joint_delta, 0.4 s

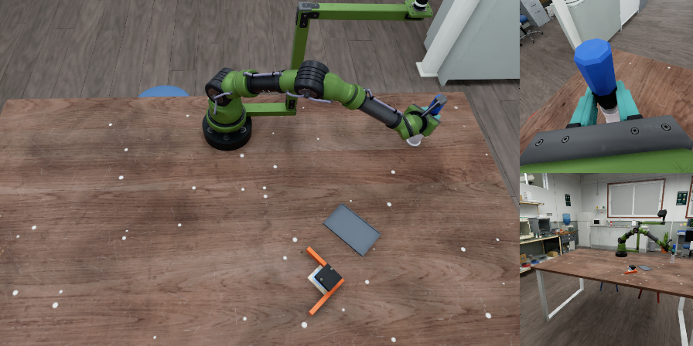R joints -55 53 25 73 46 47 62, 61 647 142, -57 68 -47, 77 64 0, 33. Camera 773 56 1013, -51 4 -86, 4 100 2

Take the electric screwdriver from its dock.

R507472513490458513552467
